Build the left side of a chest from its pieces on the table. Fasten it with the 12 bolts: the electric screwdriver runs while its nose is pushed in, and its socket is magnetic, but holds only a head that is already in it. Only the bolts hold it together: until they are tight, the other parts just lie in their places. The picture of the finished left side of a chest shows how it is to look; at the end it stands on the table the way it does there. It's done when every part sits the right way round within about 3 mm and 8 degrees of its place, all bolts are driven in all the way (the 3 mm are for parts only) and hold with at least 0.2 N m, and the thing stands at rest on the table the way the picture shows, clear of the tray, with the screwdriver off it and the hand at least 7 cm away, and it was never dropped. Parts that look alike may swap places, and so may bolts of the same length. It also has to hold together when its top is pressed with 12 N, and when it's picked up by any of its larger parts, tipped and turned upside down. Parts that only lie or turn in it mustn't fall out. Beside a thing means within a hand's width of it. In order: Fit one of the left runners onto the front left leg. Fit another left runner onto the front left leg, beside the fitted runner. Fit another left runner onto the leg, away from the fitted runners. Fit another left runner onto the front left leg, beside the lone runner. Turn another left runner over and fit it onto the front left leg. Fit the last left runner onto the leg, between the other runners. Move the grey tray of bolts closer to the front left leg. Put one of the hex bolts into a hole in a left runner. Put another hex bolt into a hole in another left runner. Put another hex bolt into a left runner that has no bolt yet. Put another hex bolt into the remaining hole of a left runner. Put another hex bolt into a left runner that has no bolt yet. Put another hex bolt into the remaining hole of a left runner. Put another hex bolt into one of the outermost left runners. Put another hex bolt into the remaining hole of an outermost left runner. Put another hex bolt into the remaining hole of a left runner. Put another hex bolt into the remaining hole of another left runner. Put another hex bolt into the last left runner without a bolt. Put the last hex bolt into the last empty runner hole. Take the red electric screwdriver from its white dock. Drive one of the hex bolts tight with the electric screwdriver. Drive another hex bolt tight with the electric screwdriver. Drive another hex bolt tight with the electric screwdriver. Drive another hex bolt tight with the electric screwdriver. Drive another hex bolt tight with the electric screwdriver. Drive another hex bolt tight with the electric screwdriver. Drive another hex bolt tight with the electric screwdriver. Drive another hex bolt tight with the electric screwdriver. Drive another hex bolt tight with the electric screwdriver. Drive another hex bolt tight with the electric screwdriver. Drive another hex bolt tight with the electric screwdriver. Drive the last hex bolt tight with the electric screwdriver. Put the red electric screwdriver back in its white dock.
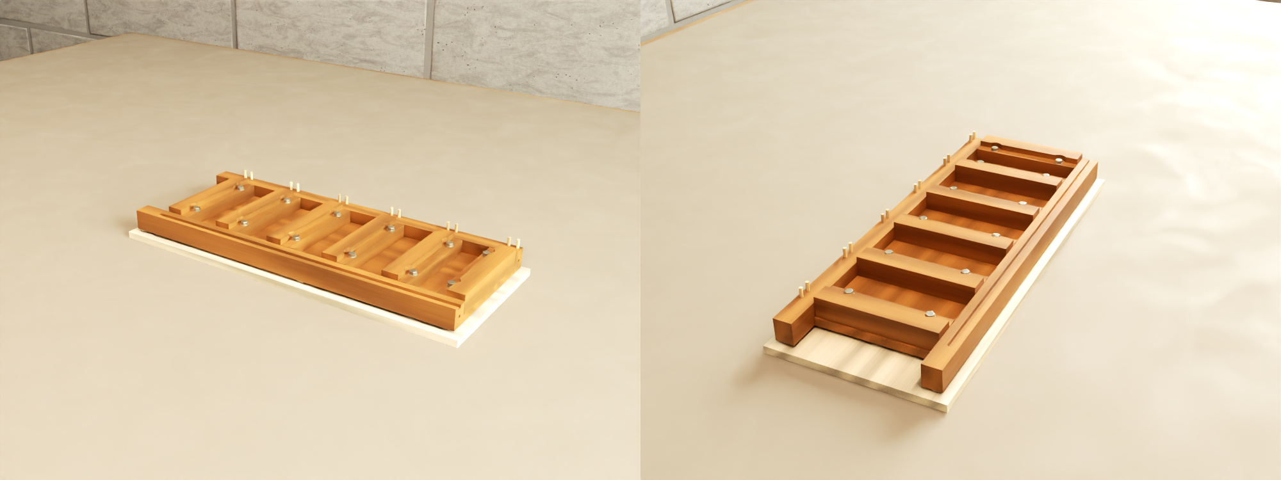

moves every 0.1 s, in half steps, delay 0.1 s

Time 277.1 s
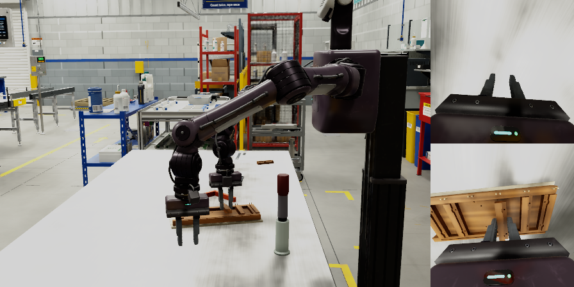C511 R508637644503600491598499518021e537544714 L481625539500600500402500482031e547518539

R502504505
R502500505
R502500505502500501500
R502500505505500503500
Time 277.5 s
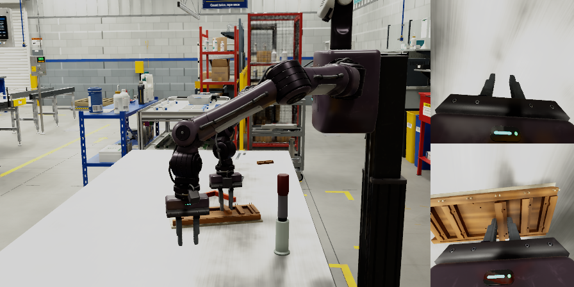C511 R508638645502600491598499518021e537544714 L481625539500600500402500482031e547518539

R502500505508500502500
R502502505510500503500
R503504504508500502500
R503506504505500503500
